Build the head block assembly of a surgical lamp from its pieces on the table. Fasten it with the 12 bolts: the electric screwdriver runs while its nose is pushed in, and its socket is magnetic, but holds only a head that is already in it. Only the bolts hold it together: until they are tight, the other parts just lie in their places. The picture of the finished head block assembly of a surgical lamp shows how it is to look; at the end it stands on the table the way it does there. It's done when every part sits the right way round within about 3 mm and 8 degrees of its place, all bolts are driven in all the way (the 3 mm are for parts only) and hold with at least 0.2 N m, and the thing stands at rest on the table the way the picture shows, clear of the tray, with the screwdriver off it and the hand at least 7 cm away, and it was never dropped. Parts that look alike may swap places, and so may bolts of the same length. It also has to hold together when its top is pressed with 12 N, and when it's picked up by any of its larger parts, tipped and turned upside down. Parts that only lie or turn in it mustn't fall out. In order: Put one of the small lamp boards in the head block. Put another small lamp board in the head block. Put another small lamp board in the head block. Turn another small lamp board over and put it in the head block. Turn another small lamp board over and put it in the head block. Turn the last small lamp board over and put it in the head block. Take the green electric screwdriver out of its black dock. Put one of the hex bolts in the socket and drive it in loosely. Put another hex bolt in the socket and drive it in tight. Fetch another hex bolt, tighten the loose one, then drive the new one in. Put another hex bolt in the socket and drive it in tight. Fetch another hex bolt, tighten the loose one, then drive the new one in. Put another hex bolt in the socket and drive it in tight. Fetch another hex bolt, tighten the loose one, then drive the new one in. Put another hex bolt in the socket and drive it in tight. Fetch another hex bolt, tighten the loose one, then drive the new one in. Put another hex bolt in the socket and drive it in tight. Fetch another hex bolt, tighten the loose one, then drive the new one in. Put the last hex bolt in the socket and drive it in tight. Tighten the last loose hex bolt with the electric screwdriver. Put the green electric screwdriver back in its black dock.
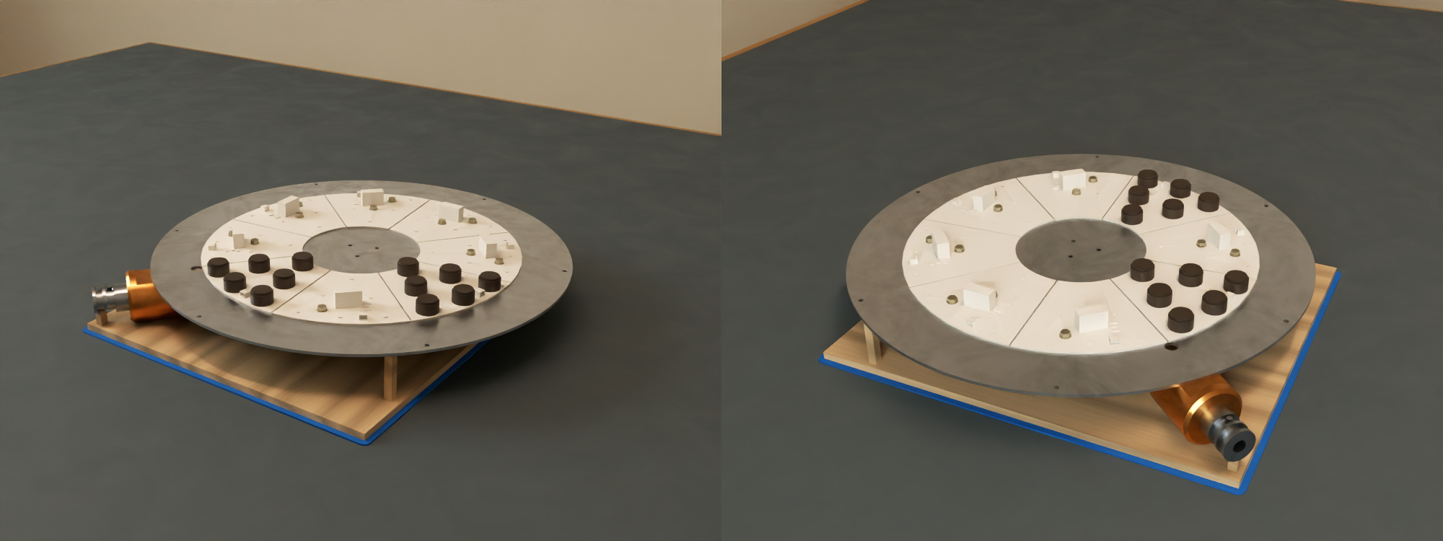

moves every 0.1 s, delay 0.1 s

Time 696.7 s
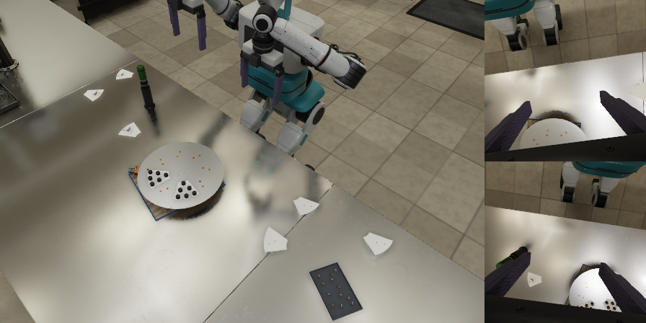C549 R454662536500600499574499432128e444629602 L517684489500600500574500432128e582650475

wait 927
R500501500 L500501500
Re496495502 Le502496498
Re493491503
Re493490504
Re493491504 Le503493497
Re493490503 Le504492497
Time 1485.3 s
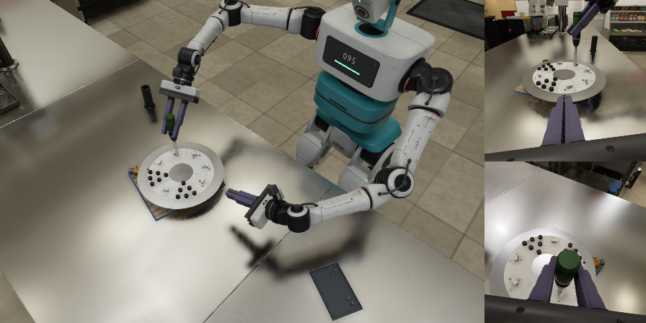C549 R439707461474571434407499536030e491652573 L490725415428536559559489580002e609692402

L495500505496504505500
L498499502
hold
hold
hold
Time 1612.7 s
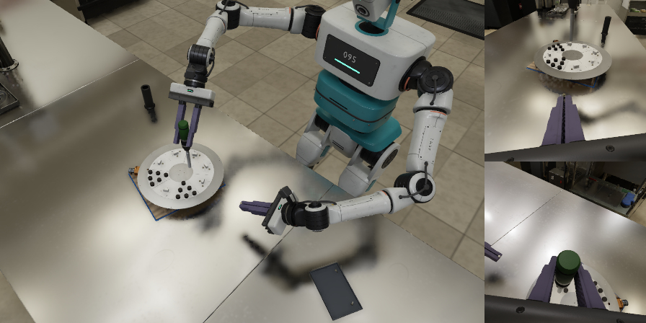C549 R458686430479571433405499530030e488644550 L500727406428549549550488586002e623690396

R539487475500508500500 L473494525500510513500
R538487475500508500500 L477494521500508512500
R537488475500507500500 L483496516500506509500
R533492479500506500500e509487472 L490498509500504505500
R524499485499504500500 L496499503
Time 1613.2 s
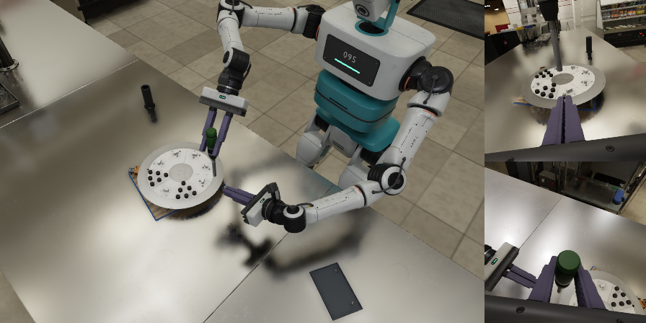C549 R479680416469571437410499543030e491636535 L488724417428533561564499577002e607693405

R514506491499502500500
R506512496500501499500
R502512499
hold
hold
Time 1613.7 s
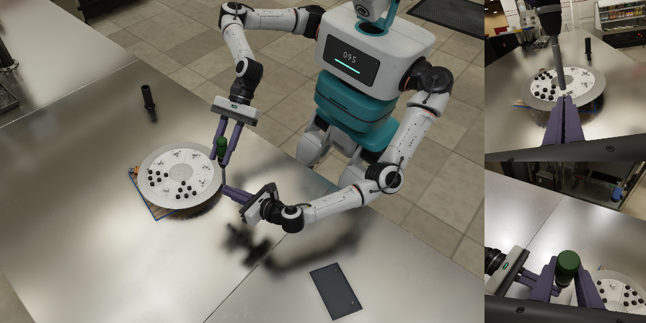C549 R484684412468571437411500546030e493636529 L487724418428532561565500576002e605692406

hold
hold
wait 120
R500500500500502500500
R499501500500506500500
R498502501500510500500
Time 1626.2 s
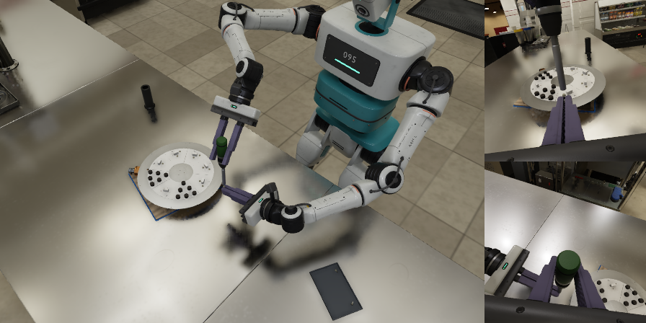C549 R484684412467571438412500547030e493636529 L488724418428532561565500576002e605692406

R498502501500512500500
R498503502500513500500
R498503502500513500500
R498502502500511501500
R499502501500507501500
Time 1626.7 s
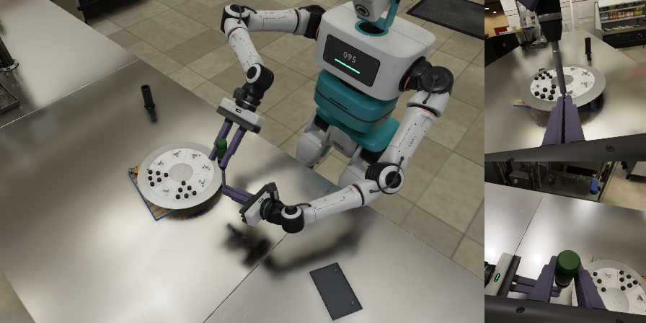C549 R483686413454571447424500565030e495635522 L488724418428532561565500576002e605692406

hold
R500501500
hold
R501500501
R500501501 L500499501
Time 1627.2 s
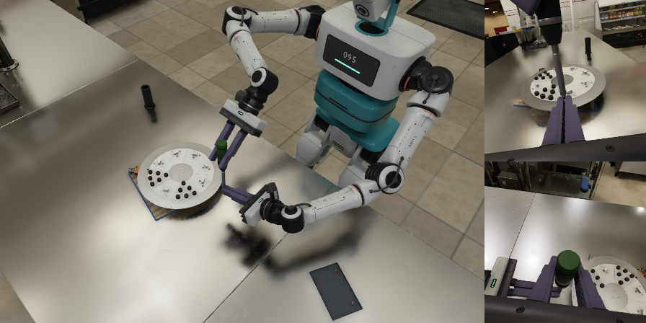C549 R483687413450571450429500570030e496635520 L488724418428533561565500576002e605692406

hold
R500500500500498499500
R501500499500493500500
R502500498499489500500e495500512
R502500498499487500500 L500499500
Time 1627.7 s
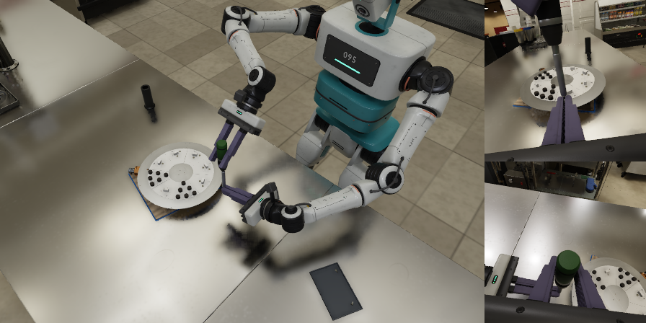C549 R483687413455571446424500565030e495636522 L488724418428533561565500576002e605692406

R503500498500486500500
R503500498500486500500
R503499498500487500500
R503499498499487500500
R503500499499488500500
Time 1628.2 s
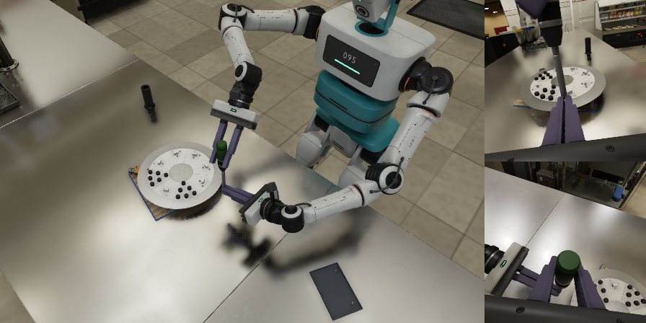C549 R484687412470571437410500543030e493637529 L488724418428533561565500576002e605693406

R502499500499493500500
R501499500
hold
R500499499500500500500
hold
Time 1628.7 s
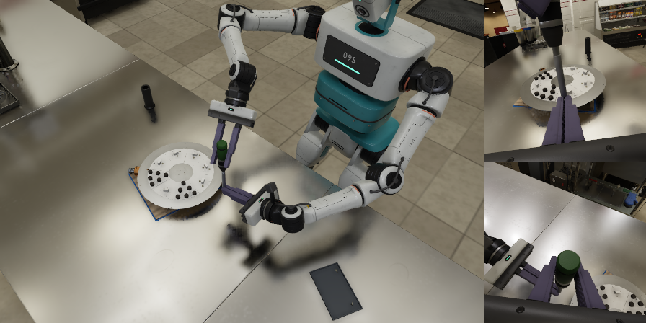C549 R485687412475571434406500535030e492639531 L488724418428532561565500576001e605693406

hold
hold
hold
hold
hold
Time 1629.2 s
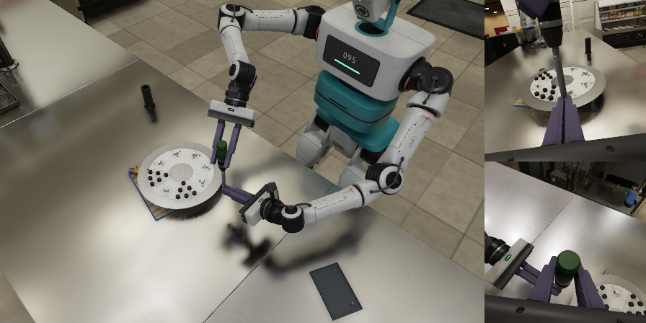C549 R485687411476571434406500535030e492639531 L488724418428532561565500576001e605693406

hold
hold
hold
hold
R500499500
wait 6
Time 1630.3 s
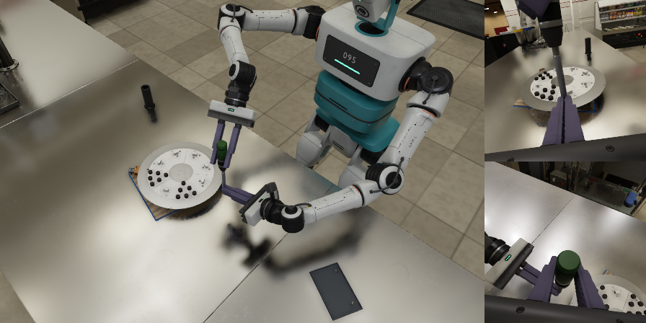C549 R485687412476571434406500535030e492639531 L488724418428532561565500576001e605693406

hold
hold
hold
hold
hold
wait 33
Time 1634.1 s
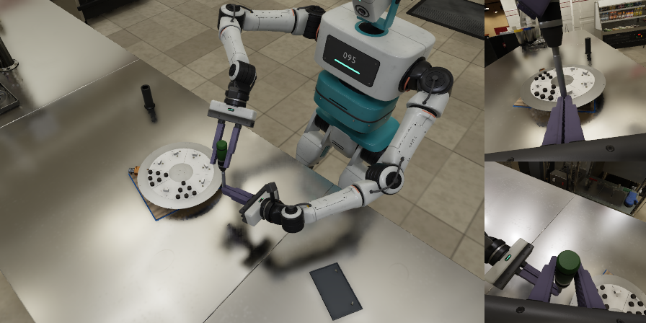C549 R485687411476571434406500535030e492639531 L488724418428532561565500576001e605693406

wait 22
L500500500500500500514
L500500500500500500508
hold
L500500501
hold
hold
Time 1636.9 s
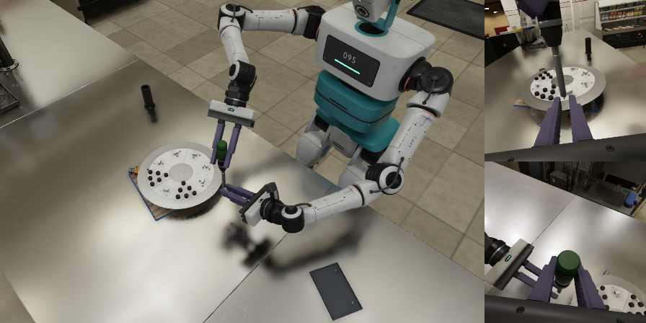C549 R485687411476571434406500535030e492639531 L488724418428532561565500576015e605693406

R500498501 L501500499
R499494502 L507499494
R495490504 L514499487500498499500
R484494512 L521501480501494496500
R472500520e494500521 L525503476501489494500
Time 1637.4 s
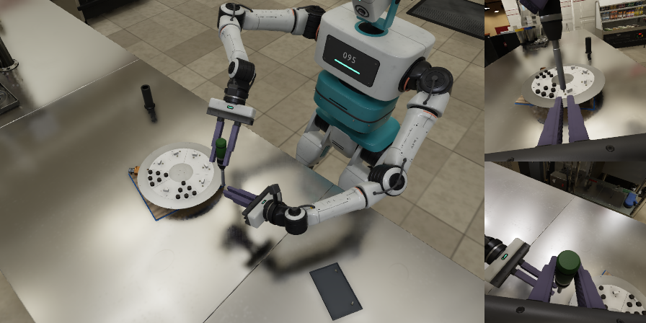C549 R484685412476571434406500535030e491638532 L491724415427533560564499577009e609693404

R465504526500501500500 L527504474501486492500
R462506528 L528504473502485491500
R460508529 L529505473502484491500
R459507530500501500500 L529505473502484492500
R460506530 L528504472502484492500
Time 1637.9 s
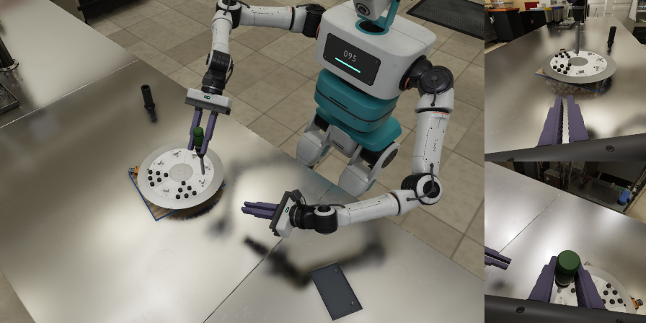C549 R465687426475571434406500535030e489641546 L505726400420544540540489591009e632692396

R460507530500501500500 L529505472502484491500
R460508529 L529505472502484491500
R461508529500501501500 L530505473502485491500
R461507528500502501500 L530505473502485491500
R462508528 L530505472502484491500
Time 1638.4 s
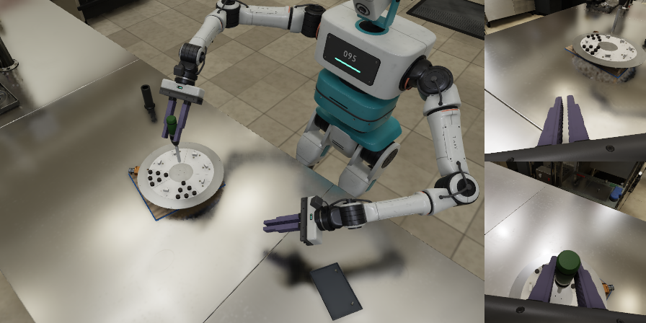C549 R443692443474571434407500537030e488646558 L522729384419556517508482598009e649684390

R464508526 L530505471502483491500
R469510523 L531505472502484490500
R479513515 L531505472502484490500
R487515508500501501500 L532505472502484491500
R494516503 L532505473502484491500
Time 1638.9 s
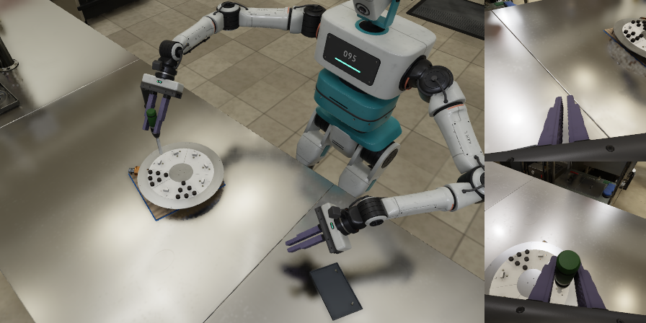C549 R425698456473571434407500538030e488651561 L538732368429570495474481595009e660676388

R499514501e500502499 L532505473502484491500
R501509500 L532505472501484491500
L533506473501484490500
L534506473502483490500
L533503472502483491500
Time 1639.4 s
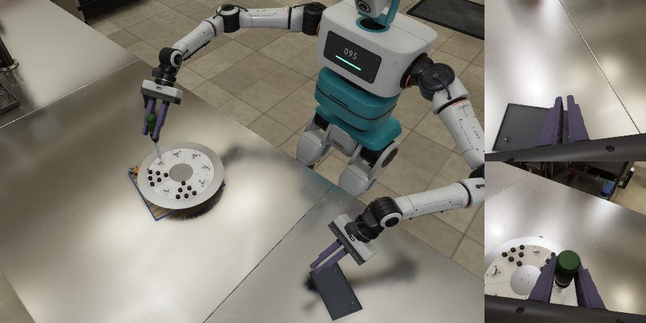C549 R424704457472570435408499538030e489653561 L556735353446581478444485582009e664670388

L533503474501484491500
L533504475501485491500
L532506476501485491500
L528509479501487492500
L519513485501491494500
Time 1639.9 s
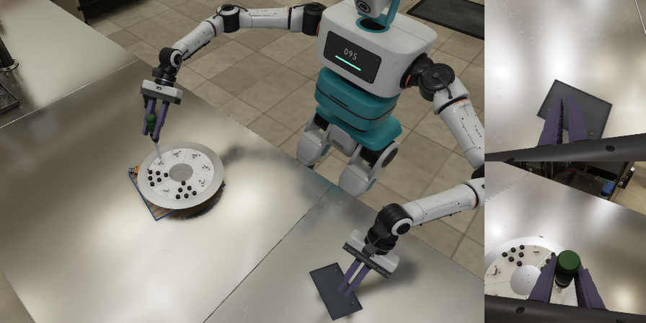C549 R424704457472570435408499538030e489653561 L575737338470589467420495560009e664669388

L511516491501494496500
L505518496
L501517499
L500510500
hold
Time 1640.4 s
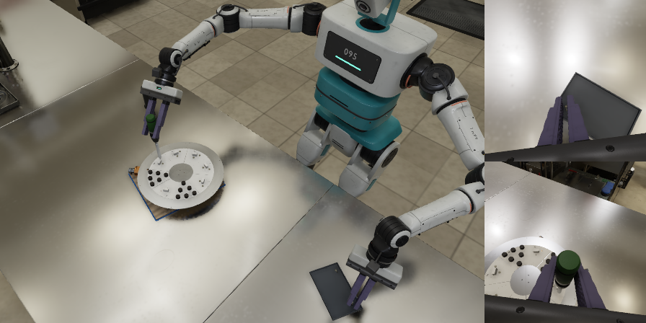C549 R424704457472570435408499538030e489653561 L580746334479592466414499552009e662672388

hold
hold
hold
hold
hold
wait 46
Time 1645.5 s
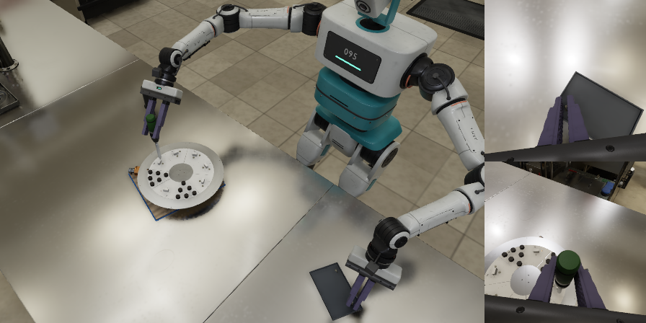C549 R424704457472570435408499538030e489653561 L580746334479591466414499552009e662672388

hold
hold
hold
hold
hold
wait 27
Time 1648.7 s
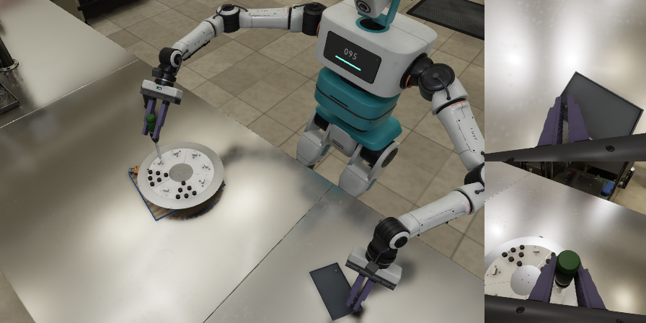C549 R424704457472570435408499538030e489653561 L580746334479591466414499552009e662672388

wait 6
R500500501 L500502500
R500502501 L501505500
R500503501 L501506500
R500502500 L500506500
L500505500
R501500500
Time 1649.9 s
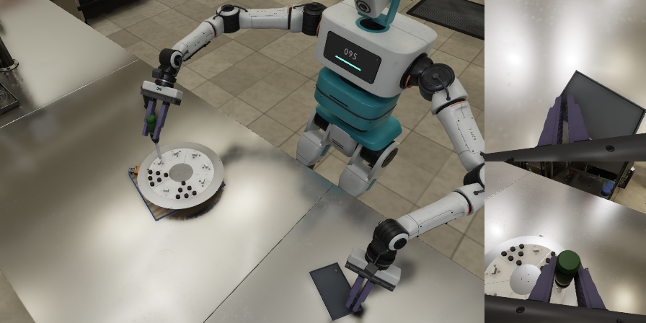C549 R424705457472570435408499538030e489653561 L580749333479591466414499552009e661673388

R501501500
R500501501
R499500500
hold
R500501499
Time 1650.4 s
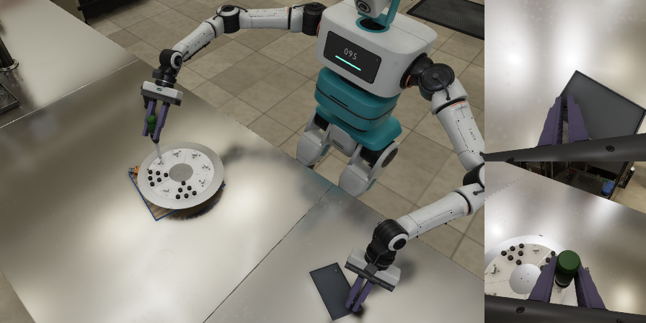C549 R424705457472570435408499538030e489653561 L580749333479591465414499552009e661673388

R500502500
R501502500
R501501501
R500502500
R500502500
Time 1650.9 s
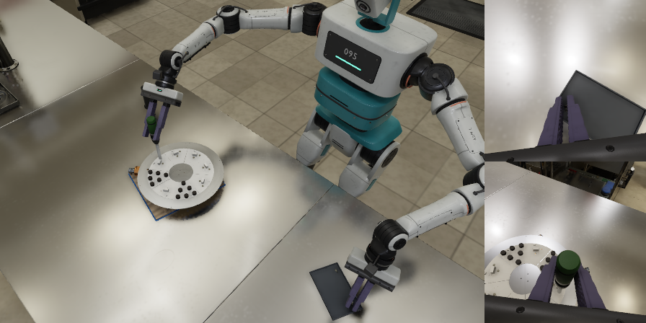C549 R424706457472570435408499538030e489654561 L580749333478591465414499552009e661673388

hold
hold
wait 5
L501501500500500500491
R500500500
R500499500
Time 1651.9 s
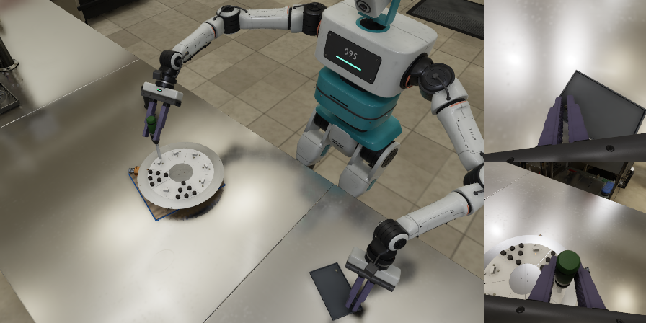C549 R424706457472570435408499538030e489654561 L580749333478591465414499552009e661673388

hold
R500500501
R500500500
hold
R500501499
hold
R501502500
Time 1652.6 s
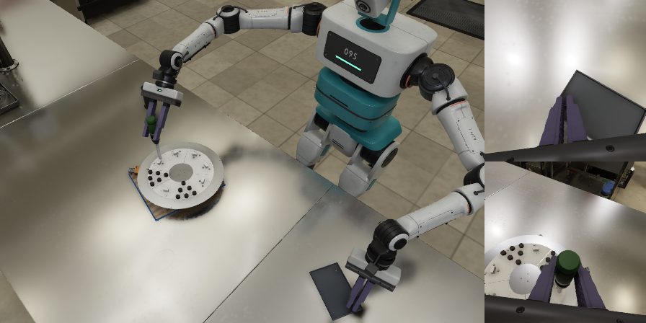C549 R424706457472570435408499538030e489654561 L581749333478591465414499552006e662673388

R500502500
R500504500
R500507500
R500507500
R500506500
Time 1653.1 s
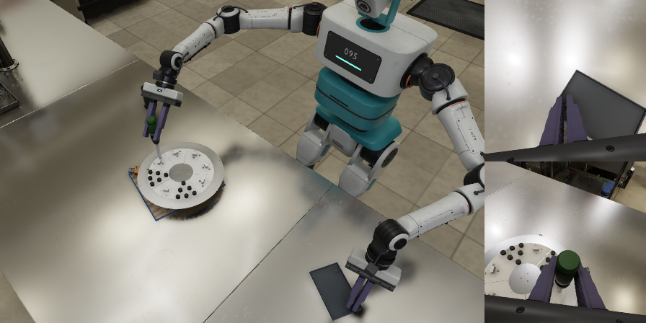C549 R424707457472570435408499539030e489654561 L581749333478591465414499552006e662673388

hold
R499506500
hold
hold
R500506500
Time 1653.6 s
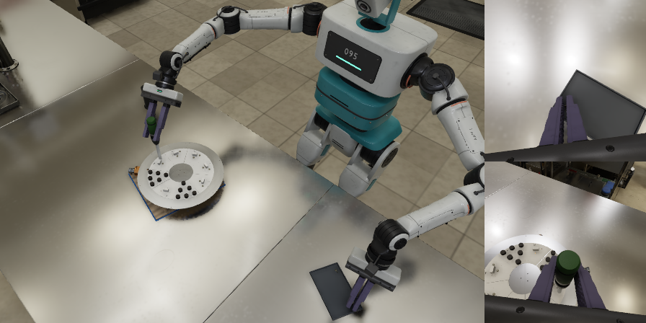C549 R424707457472570435408499538030e489654561 L581749333478591465414499552006e662673388

hold
hold
hold
hold
hold
